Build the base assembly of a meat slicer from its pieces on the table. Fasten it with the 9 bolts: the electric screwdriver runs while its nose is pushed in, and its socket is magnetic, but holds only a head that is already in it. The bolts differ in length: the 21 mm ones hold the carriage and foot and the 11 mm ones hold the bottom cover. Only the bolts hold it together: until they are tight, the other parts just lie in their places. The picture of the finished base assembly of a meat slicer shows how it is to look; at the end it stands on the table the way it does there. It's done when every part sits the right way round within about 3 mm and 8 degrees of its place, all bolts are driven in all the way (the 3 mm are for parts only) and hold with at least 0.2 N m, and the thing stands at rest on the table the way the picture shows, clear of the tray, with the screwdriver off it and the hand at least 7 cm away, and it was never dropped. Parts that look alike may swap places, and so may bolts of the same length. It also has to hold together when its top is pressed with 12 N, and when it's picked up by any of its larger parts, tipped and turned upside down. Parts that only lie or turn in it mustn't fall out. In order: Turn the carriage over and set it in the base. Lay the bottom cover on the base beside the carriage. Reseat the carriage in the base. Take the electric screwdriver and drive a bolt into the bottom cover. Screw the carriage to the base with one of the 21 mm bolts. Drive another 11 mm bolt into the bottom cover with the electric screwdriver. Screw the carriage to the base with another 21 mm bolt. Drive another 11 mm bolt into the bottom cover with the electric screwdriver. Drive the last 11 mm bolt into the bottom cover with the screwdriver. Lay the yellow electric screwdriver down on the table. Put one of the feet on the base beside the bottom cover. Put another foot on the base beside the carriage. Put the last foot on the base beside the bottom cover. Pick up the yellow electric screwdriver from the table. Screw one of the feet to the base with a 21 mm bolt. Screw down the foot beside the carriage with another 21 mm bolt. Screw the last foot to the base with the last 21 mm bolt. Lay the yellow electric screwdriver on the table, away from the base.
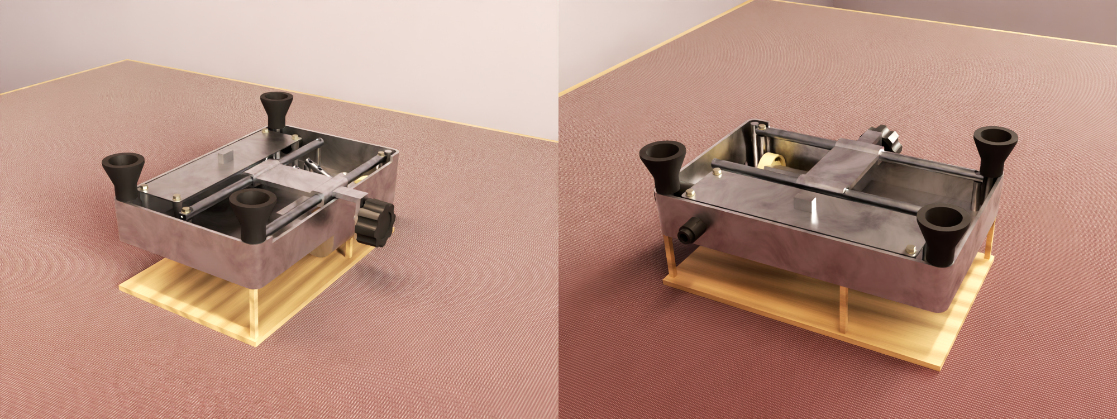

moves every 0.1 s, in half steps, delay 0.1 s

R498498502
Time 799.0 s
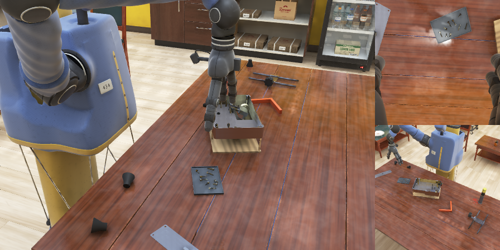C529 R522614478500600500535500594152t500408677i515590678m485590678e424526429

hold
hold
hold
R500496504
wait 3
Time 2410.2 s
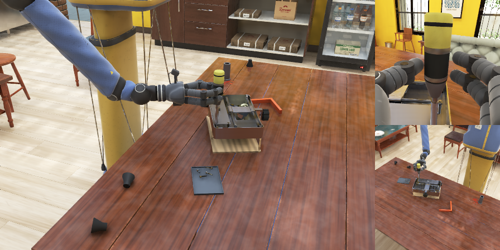C529 R525629546600498506506499400041t500467677i515531678m485531678e379540524

hold
hold
hold
hold
hold
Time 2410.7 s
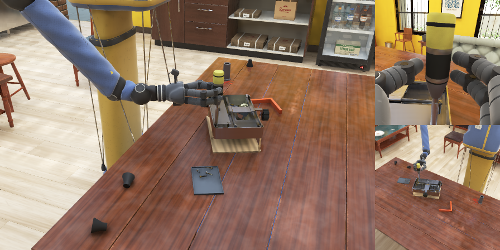C529 R525629546600498506506499400041t500467677i515531678m485531678e379540524

hold
hold
hold
hold
hold
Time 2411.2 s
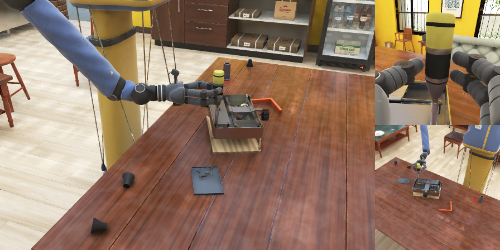C529 R525629546600498506506499400041t500467677i515531678m485531678e379540524

hold
hold
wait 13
R502498504
hold
hold
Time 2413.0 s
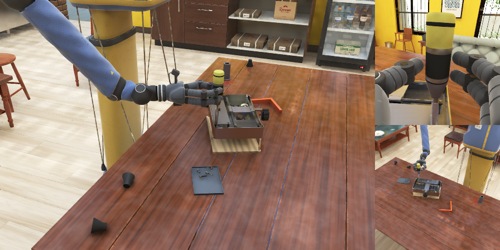C529 R525630546600498506506499400041t500467677i515531678m485531678e379540524

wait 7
Rt500502500i500498500m500498500
Rt500505500i500495500m500495500
Rt500505500
Rt500505500i500495500m500495500
Rt500502500i500499500m500499500
Rt500510497i500493498m500493498
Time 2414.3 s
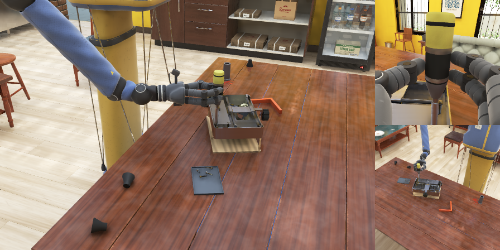C529 R525630546600498506506499400034t500471677i515528678m485528678e379541524

Rt500518494i500487496m500487496
Rt500522491i500483494m500483494
hold
Rt500521492i500482495m500482495
hold
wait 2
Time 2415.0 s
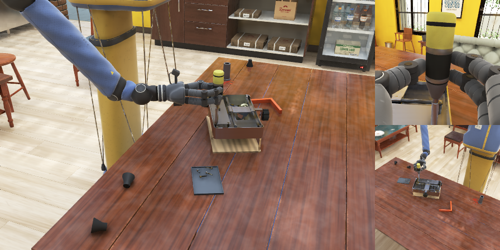C529 R525630546600498506506500400031t500473676i515527678m485527678e379541524

hold
hold
hold
hold
hold
hold
hold
hold
Rm500482494
hold
Ri500482494
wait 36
Rt500520493
R500488504
R500476502500500502500
R502458498
R500448494498496498500
R504442476494490490500
